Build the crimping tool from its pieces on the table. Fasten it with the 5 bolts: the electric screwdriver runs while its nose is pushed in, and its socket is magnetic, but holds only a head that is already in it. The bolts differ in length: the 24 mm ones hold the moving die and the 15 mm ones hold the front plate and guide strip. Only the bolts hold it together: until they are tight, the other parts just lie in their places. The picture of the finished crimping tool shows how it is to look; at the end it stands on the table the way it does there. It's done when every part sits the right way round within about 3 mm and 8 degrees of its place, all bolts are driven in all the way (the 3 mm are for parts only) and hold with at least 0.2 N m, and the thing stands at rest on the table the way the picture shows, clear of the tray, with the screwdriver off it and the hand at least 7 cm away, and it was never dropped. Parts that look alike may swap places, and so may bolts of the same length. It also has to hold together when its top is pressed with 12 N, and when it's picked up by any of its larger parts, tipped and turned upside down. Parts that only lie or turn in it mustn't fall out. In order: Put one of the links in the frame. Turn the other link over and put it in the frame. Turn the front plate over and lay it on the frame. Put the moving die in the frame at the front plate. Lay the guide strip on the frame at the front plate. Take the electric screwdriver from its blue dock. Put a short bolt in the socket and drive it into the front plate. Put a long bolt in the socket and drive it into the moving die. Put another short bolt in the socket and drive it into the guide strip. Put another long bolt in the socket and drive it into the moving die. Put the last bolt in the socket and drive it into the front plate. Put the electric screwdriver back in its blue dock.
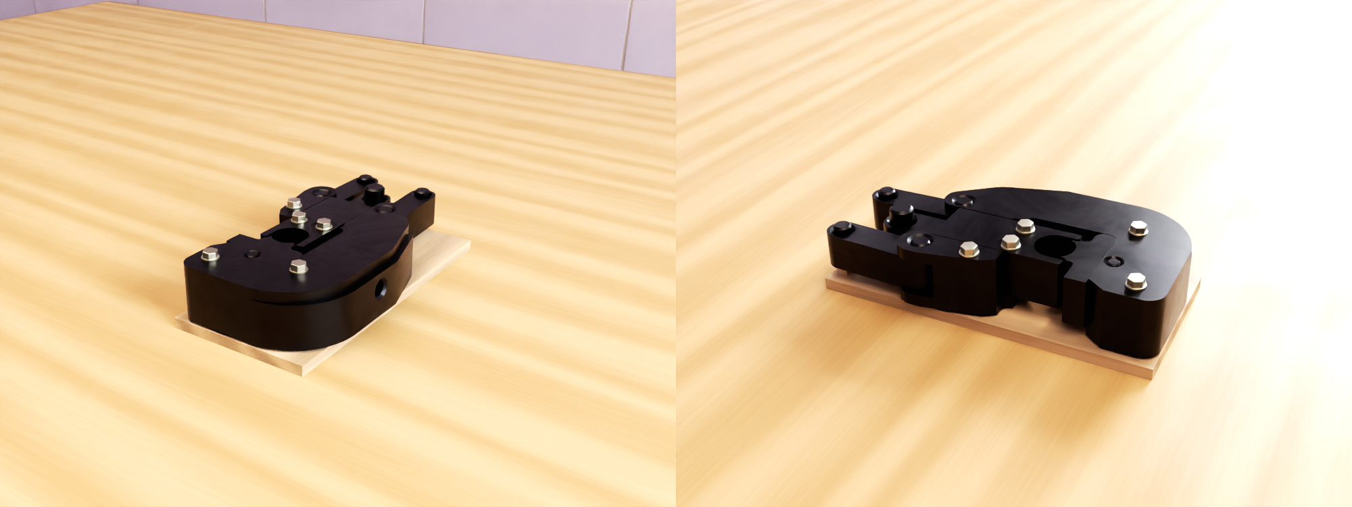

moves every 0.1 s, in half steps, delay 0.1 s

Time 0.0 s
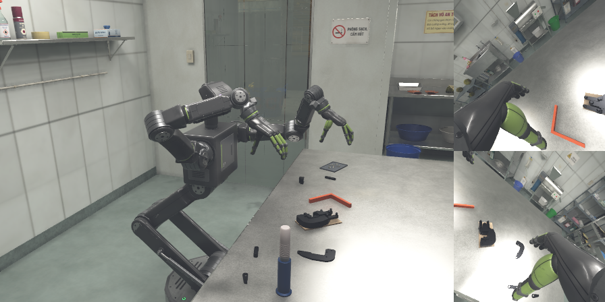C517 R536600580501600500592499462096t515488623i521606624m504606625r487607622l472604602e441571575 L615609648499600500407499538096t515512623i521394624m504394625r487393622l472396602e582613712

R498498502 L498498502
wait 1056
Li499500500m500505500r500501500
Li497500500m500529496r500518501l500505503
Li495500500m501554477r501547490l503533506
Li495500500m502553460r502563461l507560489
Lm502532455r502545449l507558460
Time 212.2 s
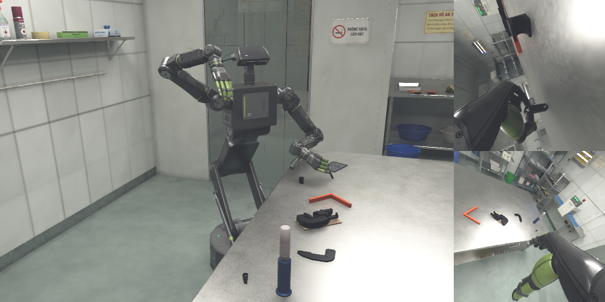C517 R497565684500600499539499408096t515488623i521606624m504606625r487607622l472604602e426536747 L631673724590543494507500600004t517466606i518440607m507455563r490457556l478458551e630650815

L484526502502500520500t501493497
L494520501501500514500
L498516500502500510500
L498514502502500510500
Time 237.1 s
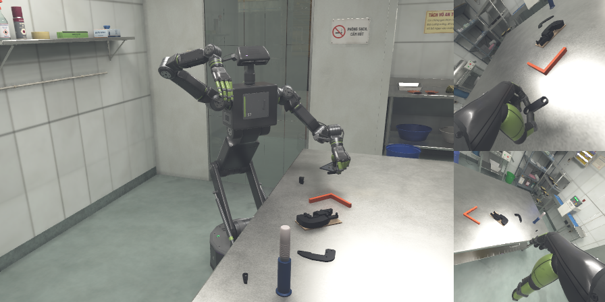C517 R498566684500600499539499408096t515488623i521606624m504606625r487607622l472604602e426536747 L634666694498600498482502598004t518467606i519441608m507455563r490457556l478459551e635640791

L505492403496480499500
L504492409496482499500
L503490420496484501500
L503492438496486501500
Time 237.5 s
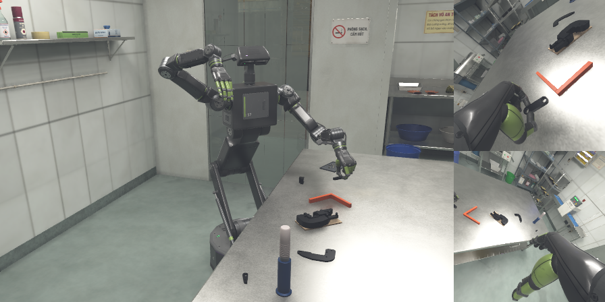C517 R498566684500600499539499408096t515488623i521606624m504606625r487607622l472604602e426536747 L635665676498600496471503596004t518467606i519441608m507455563r490457556l478459551e630637777

L502494454498490498500t501493497
L503496477498494498500
hold
hold
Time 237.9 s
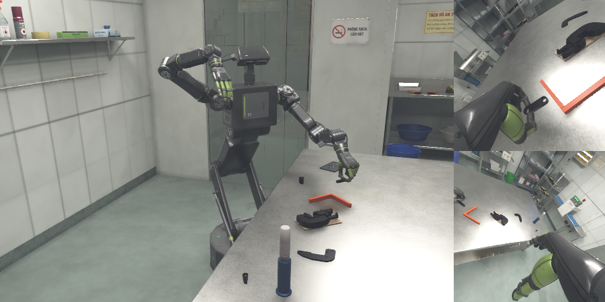C517 R497566684500600499539499408096t515488623i521606624m504606625r487607622l472604602e426536747 L635664667498600495465504593004t518467607i519441608m507455563r490457556l478459551e625633767

hold
hold
hold
L500498502 B501499500
B505494500
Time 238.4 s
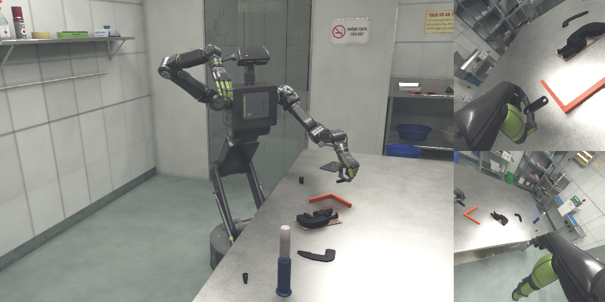C517 R498566684500600499539499408096t515488623i521606624m504606625r487607622l472604602e426536747 L635664667498600494465505593004t518467607i519441608m507455563r490457556l478459551e625633767

Li501509495 B513486500
B522477500
Li502509495 B530468499
B536461499
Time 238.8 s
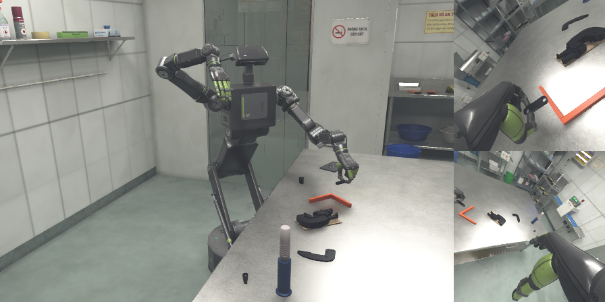C517 R494565677500600498539499408096t515488623i521606624m504606625r487607622l472604602e423536740 L632664659498600494465505593004t518467607i518441608m507455563r490457556l478459551e622633761

B540456499
B542453499
B543452499
B542454499
